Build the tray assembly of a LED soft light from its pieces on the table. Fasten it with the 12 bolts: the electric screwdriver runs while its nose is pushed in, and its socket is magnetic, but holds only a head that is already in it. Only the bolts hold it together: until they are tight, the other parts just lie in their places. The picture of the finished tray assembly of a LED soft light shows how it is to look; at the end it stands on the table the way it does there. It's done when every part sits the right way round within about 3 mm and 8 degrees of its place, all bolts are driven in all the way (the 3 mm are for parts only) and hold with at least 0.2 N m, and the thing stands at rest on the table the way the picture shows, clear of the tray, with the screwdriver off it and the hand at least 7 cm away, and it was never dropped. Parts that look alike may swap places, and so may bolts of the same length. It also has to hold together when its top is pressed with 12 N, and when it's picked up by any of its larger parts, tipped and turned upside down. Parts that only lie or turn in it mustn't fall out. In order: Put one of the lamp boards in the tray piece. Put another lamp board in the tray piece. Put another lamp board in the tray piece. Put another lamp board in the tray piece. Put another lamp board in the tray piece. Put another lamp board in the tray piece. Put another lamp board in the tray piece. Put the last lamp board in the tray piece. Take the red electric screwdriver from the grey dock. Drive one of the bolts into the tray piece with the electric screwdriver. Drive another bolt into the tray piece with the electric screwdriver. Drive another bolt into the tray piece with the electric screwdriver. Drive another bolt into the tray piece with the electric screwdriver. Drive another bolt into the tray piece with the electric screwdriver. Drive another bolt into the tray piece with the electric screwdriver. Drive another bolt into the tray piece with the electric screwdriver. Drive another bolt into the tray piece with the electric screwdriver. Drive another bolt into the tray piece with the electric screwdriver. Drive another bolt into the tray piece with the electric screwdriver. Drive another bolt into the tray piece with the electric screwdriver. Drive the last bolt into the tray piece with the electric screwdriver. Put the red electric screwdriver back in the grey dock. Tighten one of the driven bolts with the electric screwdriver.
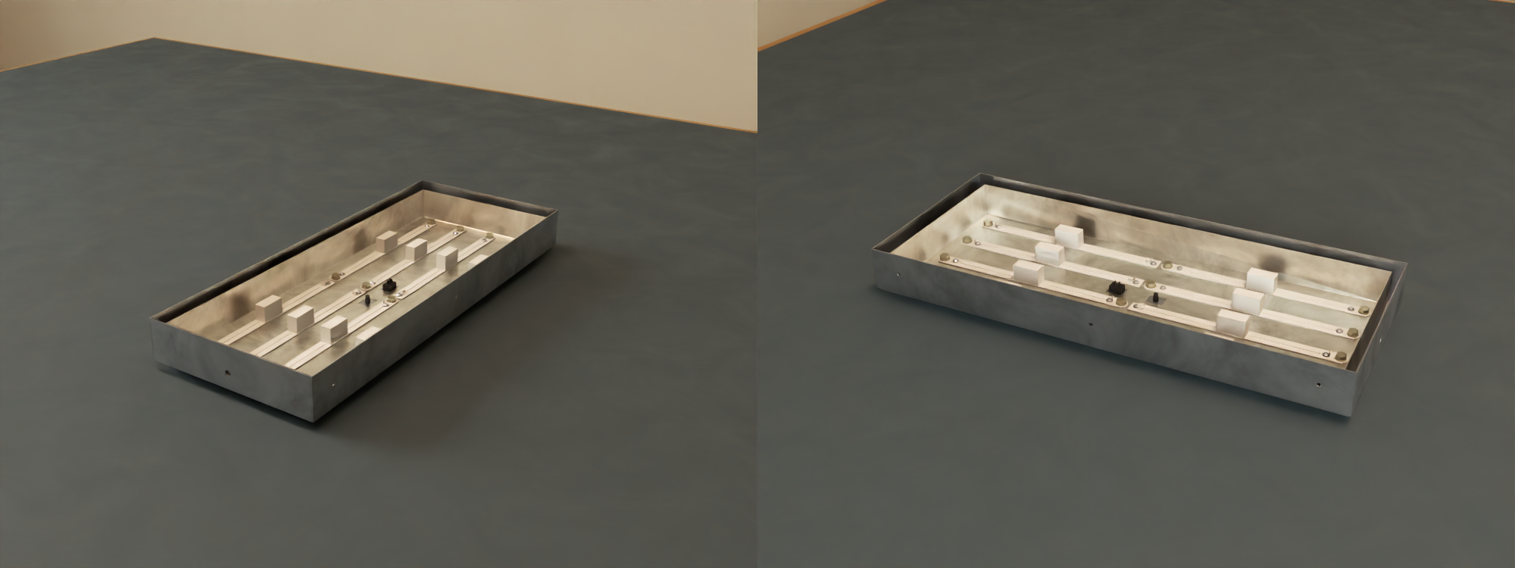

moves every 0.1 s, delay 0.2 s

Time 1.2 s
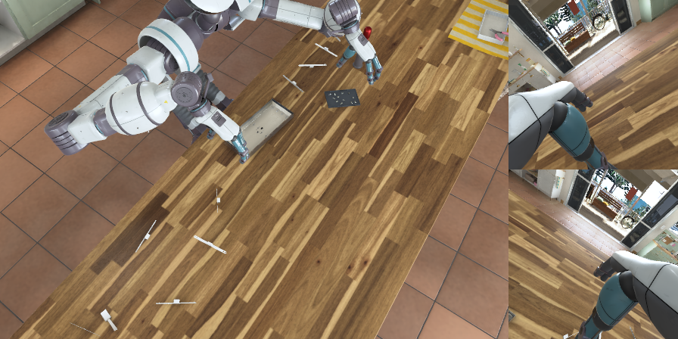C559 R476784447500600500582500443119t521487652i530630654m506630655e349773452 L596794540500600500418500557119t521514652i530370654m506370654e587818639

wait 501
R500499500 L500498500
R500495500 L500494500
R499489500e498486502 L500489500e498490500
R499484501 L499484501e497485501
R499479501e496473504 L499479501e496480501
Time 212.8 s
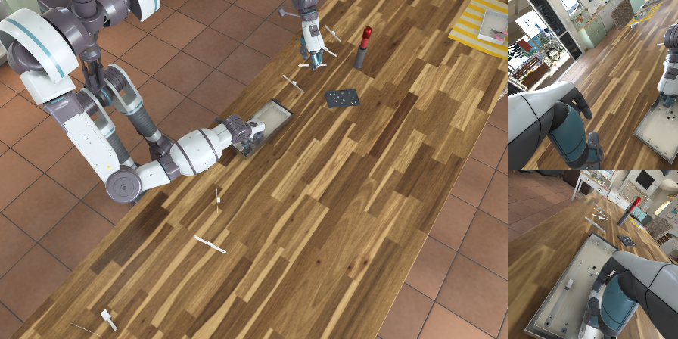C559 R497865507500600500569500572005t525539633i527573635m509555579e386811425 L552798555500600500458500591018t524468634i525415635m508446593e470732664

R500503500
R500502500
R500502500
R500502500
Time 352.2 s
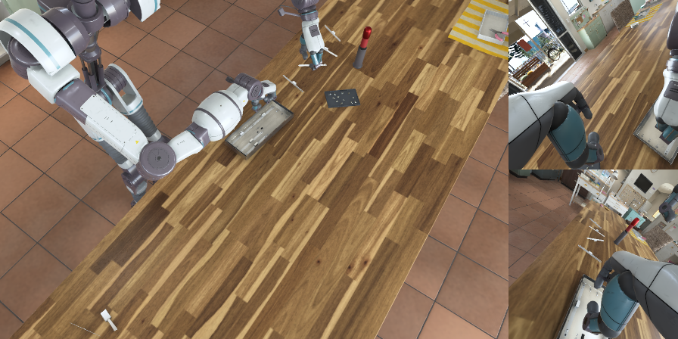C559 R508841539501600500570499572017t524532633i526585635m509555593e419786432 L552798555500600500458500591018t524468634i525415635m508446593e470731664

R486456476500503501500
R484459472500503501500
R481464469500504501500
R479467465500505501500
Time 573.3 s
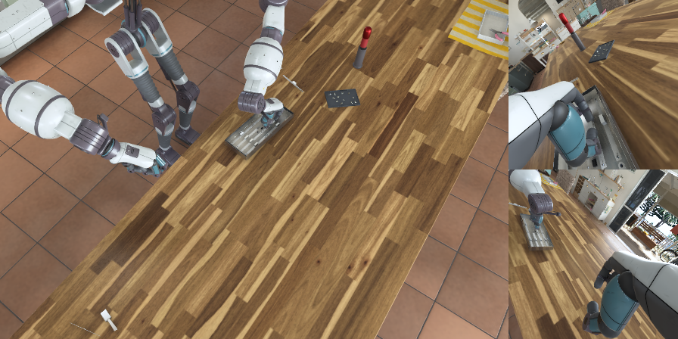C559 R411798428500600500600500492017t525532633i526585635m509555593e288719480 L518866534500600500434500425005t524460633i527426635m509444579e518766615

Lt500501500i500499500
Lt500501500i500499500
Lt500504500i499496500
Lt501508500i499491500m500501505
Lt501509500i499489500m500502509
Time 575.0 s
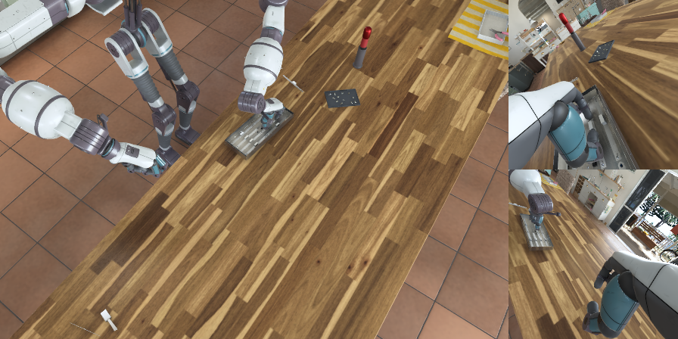C559 R411798428500600500600500492017t525532633i526585635m509555593e288719480 L518866534500600500434500425015t524466633i526417634m509446590e518767615

Li499499501
L500499500
L500495501
L500487502
L502474504500501500500
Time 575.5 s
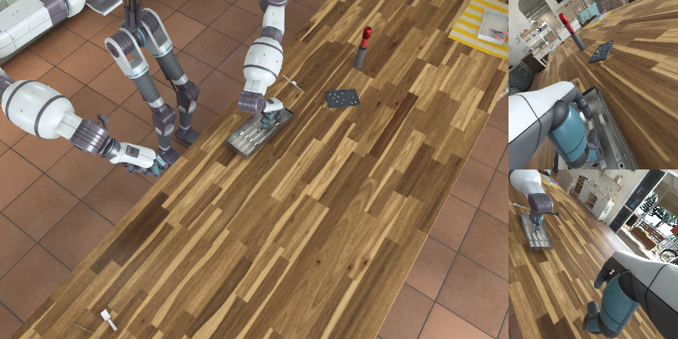C559 R411798428500600500600500492017t525532633i526585635m509555593e288719480 L518866534500600500434500425017t524468633i525415635m509446593e518766615

L505465509500504500500e514478514
L511470522502511502500
L516481533505519504500
L517491535507525506500e521475536
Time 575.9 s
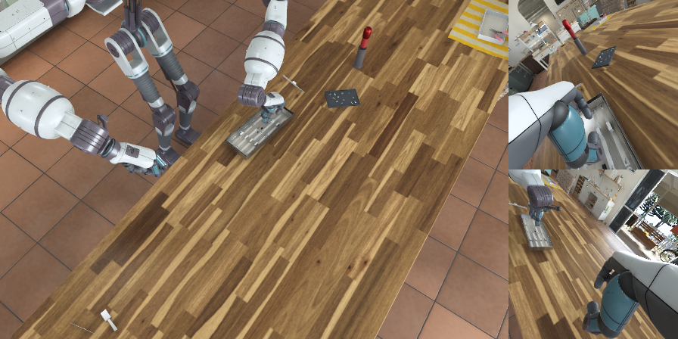C559 R411798428500600500600499492017t525532633i526585635m509555593e288719480 L519857536500600500432500426017t524468633i525415636m509446593e522761618

L517494531508529506500
L516497527509531505500
L514498526509531503500e511476526
L513499526509531502500
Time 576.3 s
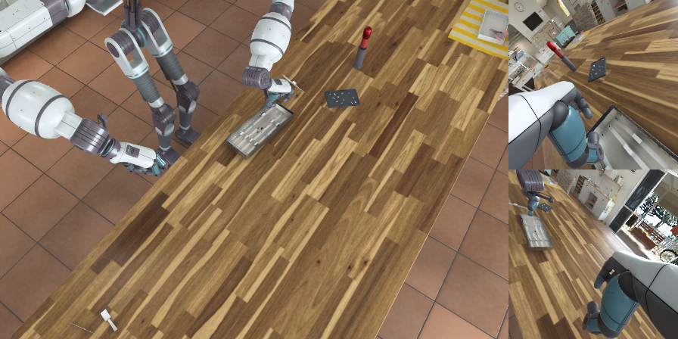C559 R411798428500600500600500492017t525532633i526585635m509555593e288720480 L526851550495599509412500453017t524468633i525415636m509446593e530751632

L513500527509530501500
L512502529510530501500e508480526
L511502528509531500500
L511501527509531498500
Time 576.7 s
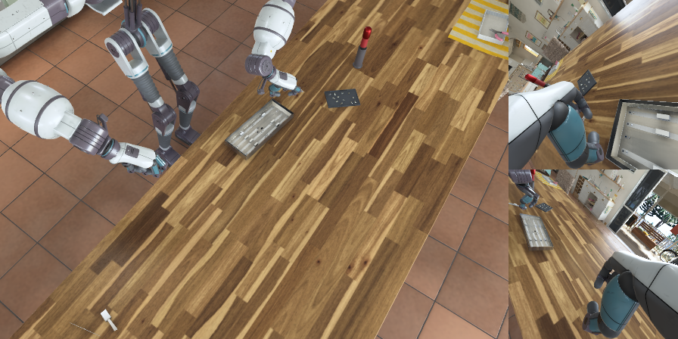C559 R410798428500600500600500492017t525532633i526585635m509555593e288719480 L531851561500597525400500497017t524468633i525415636m509446593e534742643

L511501528508530497500e504493537
L511502529508530496500e503504549
L512504533507530496500e500514561
L514507537506527496500e497513563
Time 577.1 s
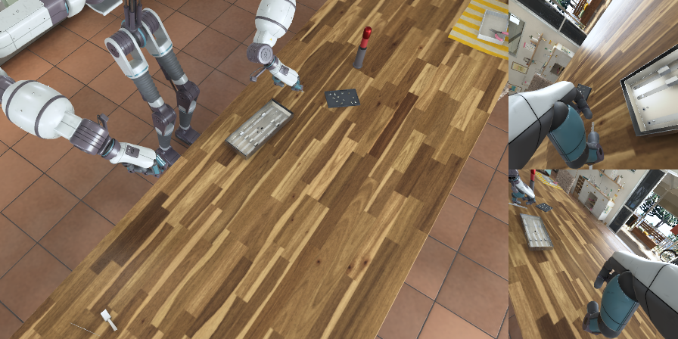C559 R411798428501600500600499492017t525532633i526585635m509555593e288719480 L537851574515592535409500541017t524468633i525415636m509446593e537735656

L516508537504521496500e494511560
L514510529502513497500e492512547
L510512521501506499500
L506510510
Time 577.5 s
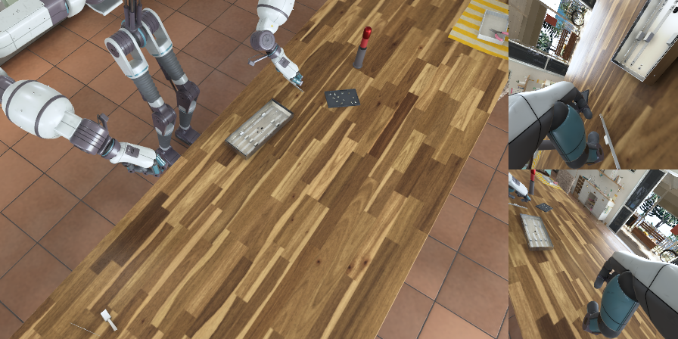C559 R411797428501600500600499492017t525532633i526585635m509555593e288719480 L543853588535587534431499572017t524468633i525415636m509446593e536739680

L502508504
L501504501
hold
hold
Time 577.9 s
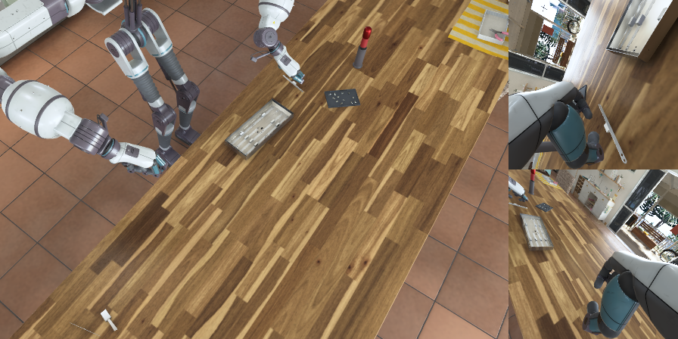C559 R410798428500600500600500492017t525532633i526585635m509555593e288719480 L546857593537587533435499576017t524468633i525415636m509446593e534742687

hold
hold
hold
hold
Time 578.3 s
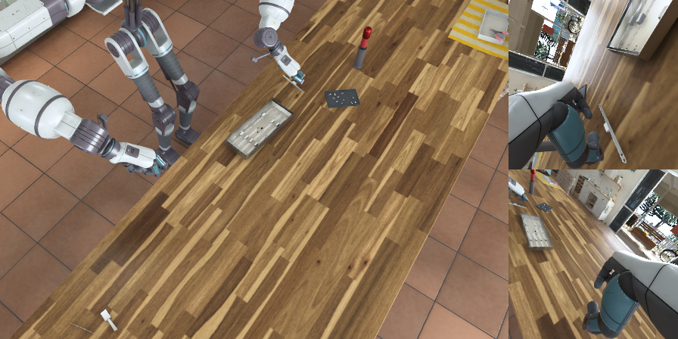C559 R411798428500600500600500492017t525532633i526585635m509555593e288719480 L546857594537587533435499576017t524468633i525415636m509446593e534743688

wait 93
L500502500
L501506501500501499500
L502510502
L503513502
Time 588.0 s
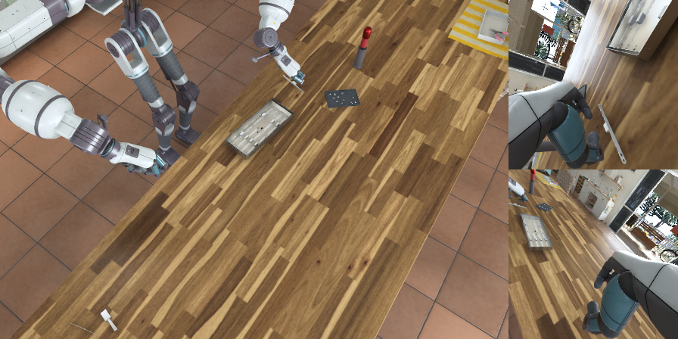C559 R411798428500600500600500492017t525532633i526585635m509555593e288719480 L546858594537587533435499576017t524468633i525415636m509446593e534743688

L504513502
L502512501
L499510499
L497507498
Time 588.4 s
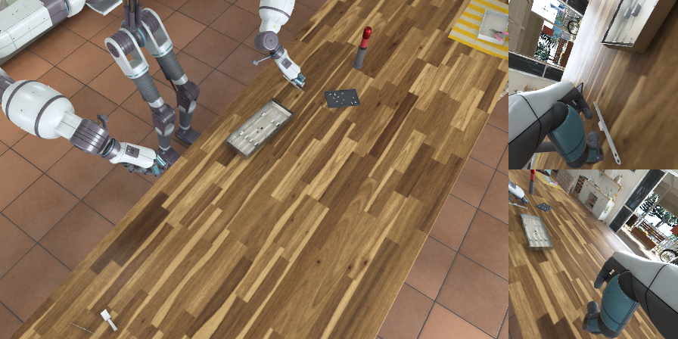C559 R411798428500600500600500492017t525532633i526585635m509555593e288719480 L547863595538586533435500576017t524468633i525415636m509446593e533746687

L497504498e501501494
L497503498
L498503497
L498503497
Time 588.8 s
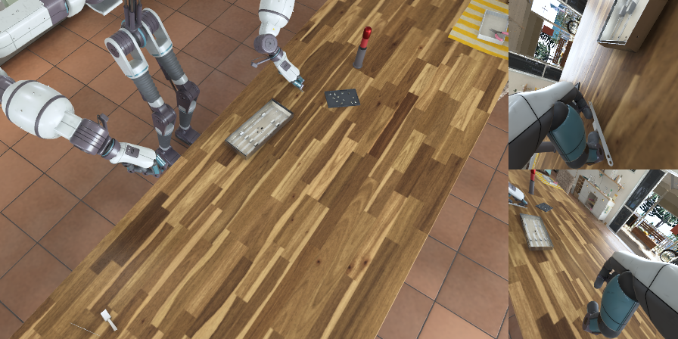C559 R411798428500600500600500492017t525532633i526585635m509555593e288719480 L546866594538587533435500576017t524468633i525415636m509446593e533748686

L498502497
L498501498
L498501498
hold
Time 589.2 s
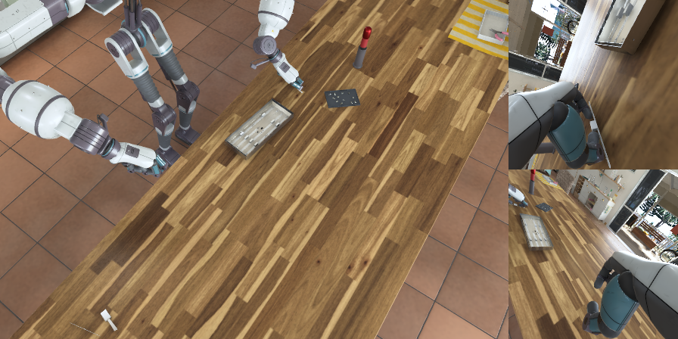C559 R411798428500600500600500492017t525532633i526585635m509555593e288719480 L545867593538587533435500576017t524468633i525415636m509446593e534748684

L499500499
L500498500
L500496500
L501494501
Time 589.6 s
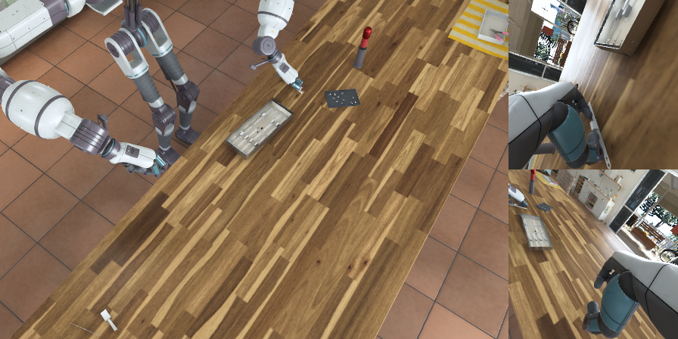C559 R411798428500600500600500492017t525532633i526585635m509555593e288719480 L545867592538587533435500576017t524468633i525415636m509446593e534749683

L501491501499500501500
L501487500496500504500
L500486500493500508500e498486522
L500486501488500514500
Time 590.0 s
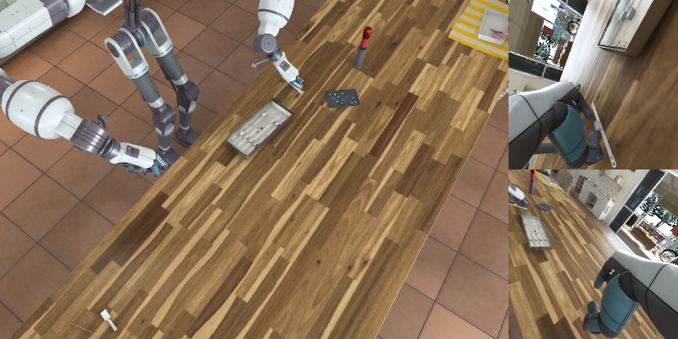C559 R411798428500600500600500492017t525532633i526585635m509555593e288719480 L545864592537587532435500576017t524468633i525415636m509446593e534747685

L500487500485500518500
L500488501484500519500
L500489500485500518500e492489534
L500492500487500514500
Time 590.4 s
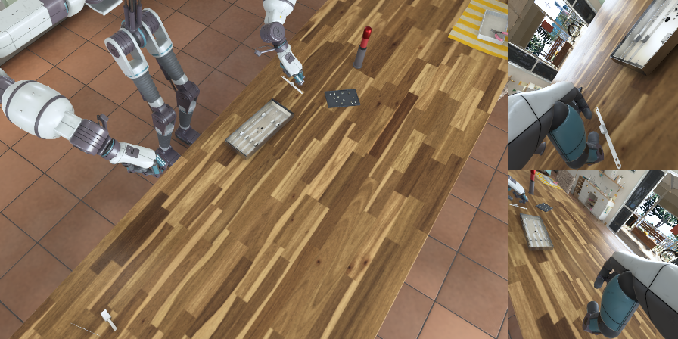C559 R410798428500600500600500492017t525532633i526585635m509555593e288719480 L544859592519597516435500576017t524468633i525415636m509446593e532742697

L501495500491500510500
L501497500495500506500
hold
hold
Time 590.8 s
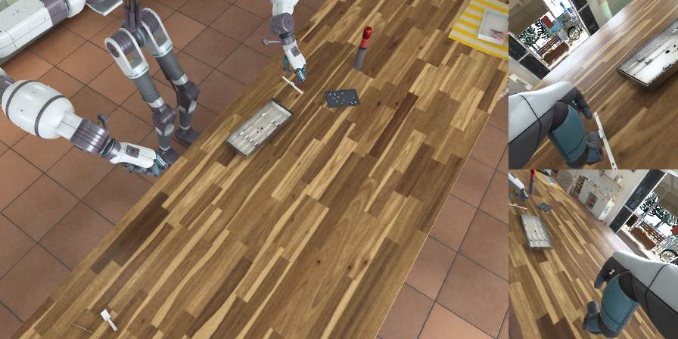C559 R411797428500600500600500492017t525532633i526585635m509555593e288720480 L544855591501600501435500576017t524468633i525415636m509446593e529739708

hold
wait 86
L500503500
L501506500
L501511500
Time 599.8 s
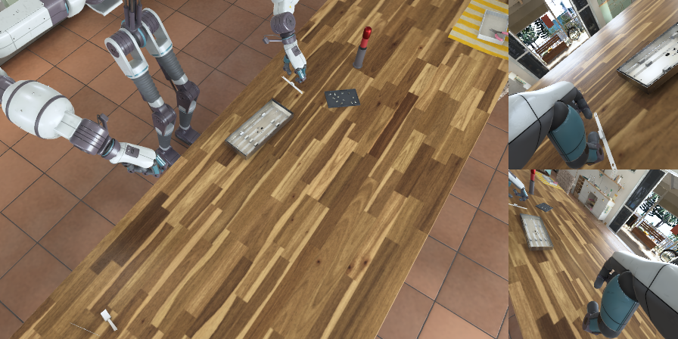C559 R411798428500600500600500492017t525532633i526585635m509555593e288720480 L544856591500600500435500576017t524468633i525415636m509446593e528739709

L501515501
L500520501e501508493
L502520501
L501517501
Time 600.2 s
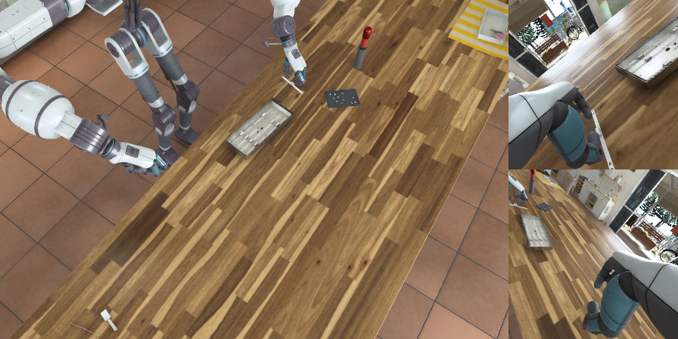C559 R411798428500600500600500492017t525532633i526585635m509555593e288720480 L544861591500600500435500576017t524468633i525415636m509446593e528742708

L500514501
L500507500
L500504500
L500502500
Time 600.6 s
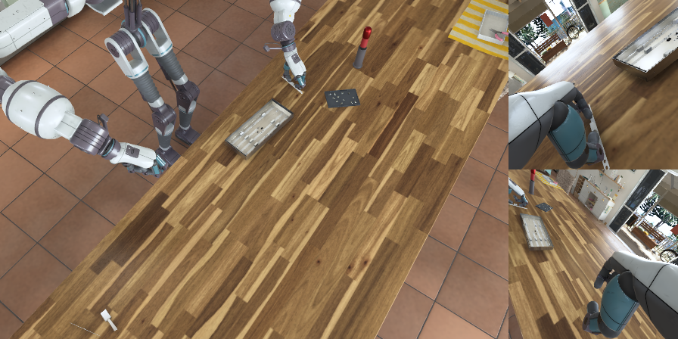C559 R411798428500600500600500492017t525532633i526585635m509555593e288719480 L544867591500600500435500576017t524468633i525415636m509446593e529745705

hold
hold
hold
hold
Li500501499
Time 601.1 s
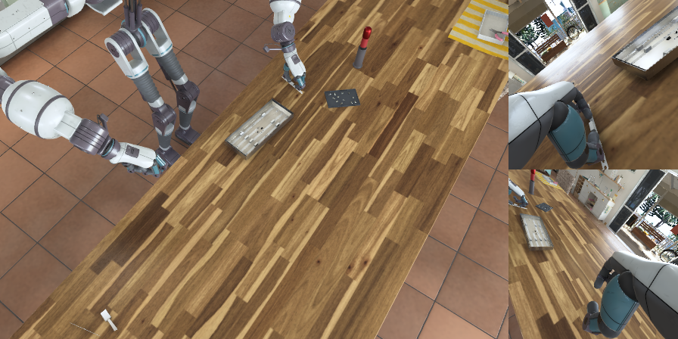C559 R411798428500600500600500492017t525532633i526585635m509555593e288719480 L544868591500600500435500576017t524468633i525415635m509446593e528746705

L500501500
L500502500
L500502500
L500502500t500497500i500502501
Lt500495500i500504501
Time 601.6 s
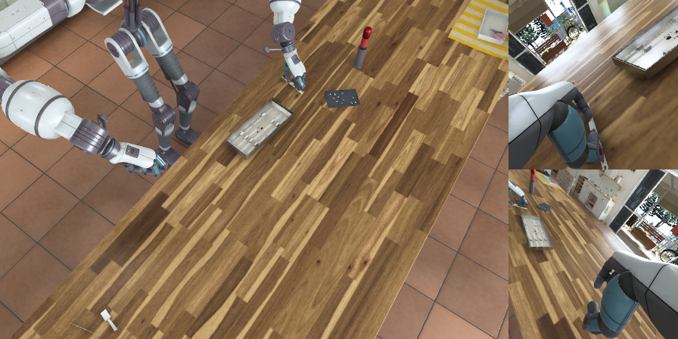C559 R411798428500600500600500492017t525532633i526585635m509555593e288719480 L544868591500600500435500576017t524468633i526416634m509446593e528746705

hold
L500503501i501504501
hold
L500503501501500500500t500503500i500500501m500500499
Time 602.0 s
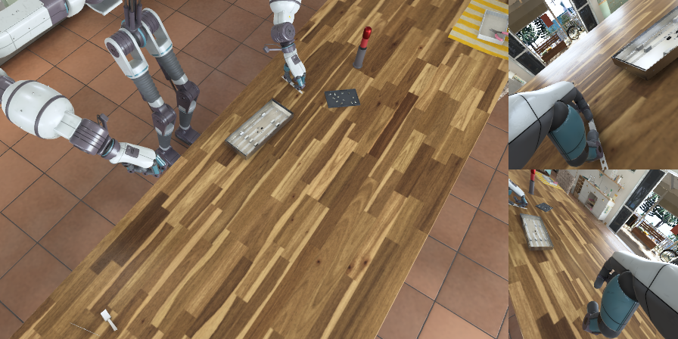C559 R410798428500600500600500492017t525532633i526585635m509555593e288719480 L544868591500600499435501576011t524464633i526419635m509446593e528746705

Lt500501499i500501499m500500497
L499502501t500499499i500502499m500501496
Lt500497499i500503499m500500496
L500502501m500500496
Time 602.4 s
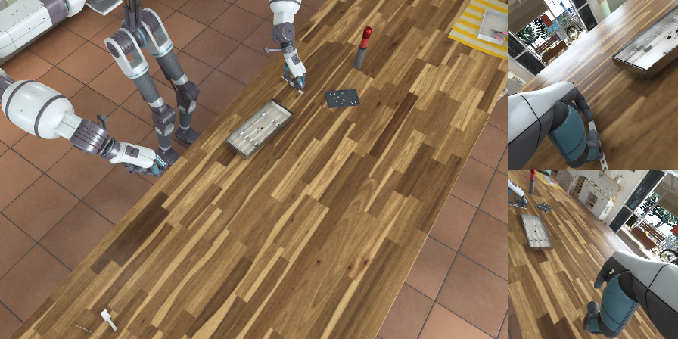C559 R410798428500600500600500492017t525532633i526585635m509555593e288719480 L544868591500600500435500576011t524465632i527422634m509446591e529746705

Lt500497500i500502500m500500496
Li500502500m500500496
Lm500500496
Lt500497500i500502501m500500496
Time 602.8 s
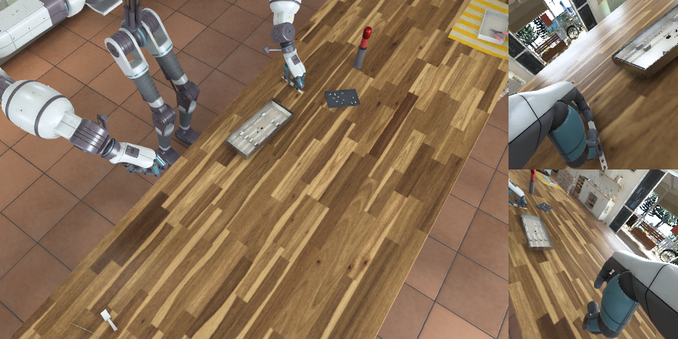C559 R410798428500600500600500492017t525532633i526585635m509555593e288719480 L544869591500600500435500576007t524462632i527424633m509446586e529746705

Lm500500496
Li500502500m500500496
L500501500t500496499i500503500m500499497
L500499501
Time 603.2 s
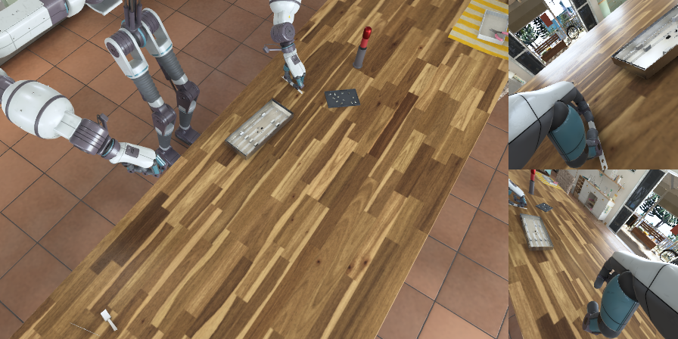C559 R410798428500600500600500492017t525532633i526585635m509555593e288719480 L544868591500600500435500576005t524461632i527426634m509446581e529746705

L500493501m500499499
L501486500t501496499i501503499
L500478499i501504499
L499474500t501496499
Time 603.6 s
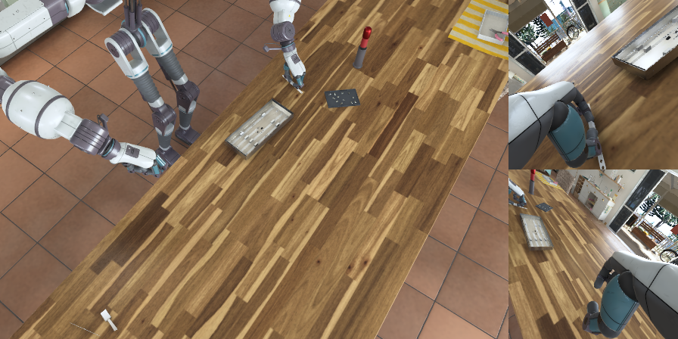C559 R411798428500600500600500492017t525532633i526585635m509555593e288719480 L544867592500600500435500576005t524460633i527426635m509445579e528746705

L500477501e500485506
L501484500i500504498
L501493499
hold
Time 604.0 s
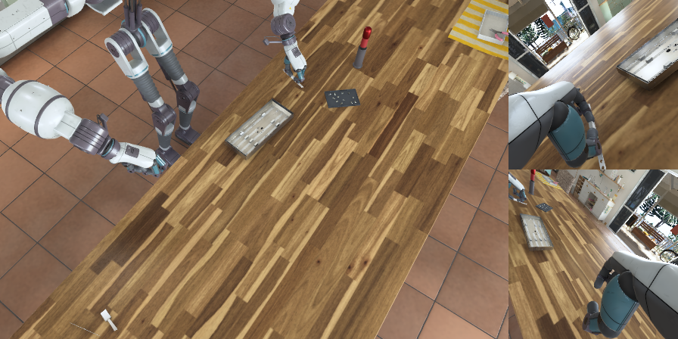C559 R410797428500600500600500492017t525532633i526585635m509555593e288719480 L544857592501600500435500576005t524460633i527426635m509444579e528740708

hold
hold
hold
hold
hold
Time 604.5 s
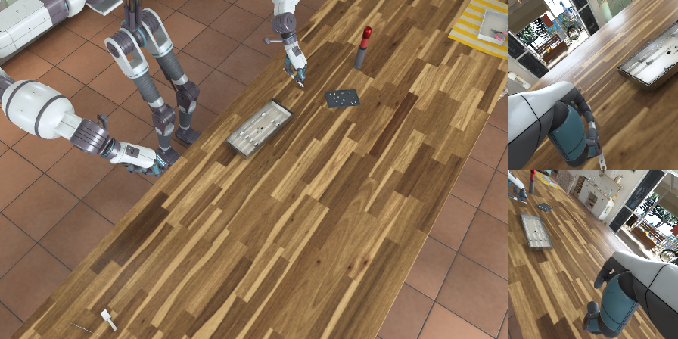C559 R411798428500600500600500492017t525532633i526585635m509555593e288719480 L544856592500600500435500576005t524460633i527427635m509444579e528739709

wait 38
Lt501496499
hold
hold
hold
Lt500496499
hold
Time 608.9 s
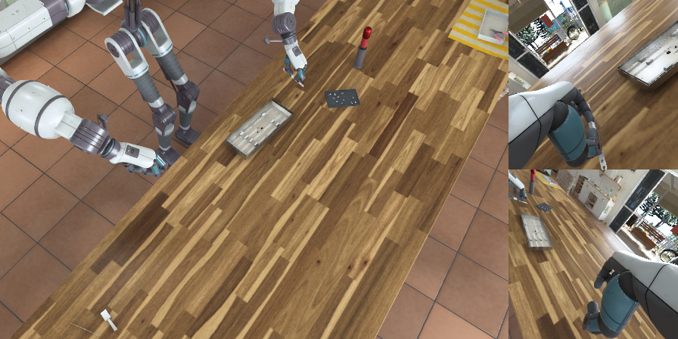C559 R411798428500600500600500492017t525532633i526585635m509555593e288719480 L544856591500600500435500576005t524460633i527427635m509444579e528739709

hold
hold
hold
hold
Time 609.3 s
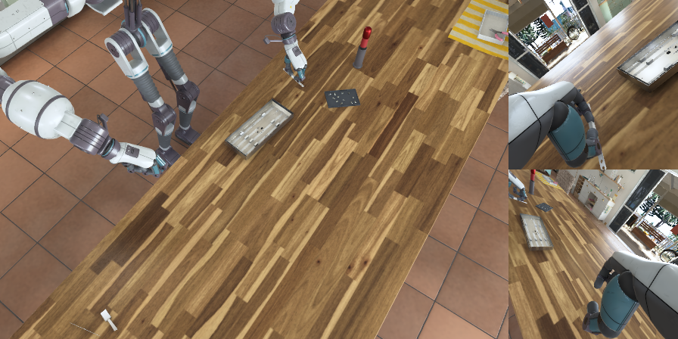C559 R411798428500600500600500492017t525532633i526585635m509555593e288719480 L544856591500600500435500576005t524460633i527427635m509444579e528739709

Lt501496499
hold
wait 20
L499497499
L498491498
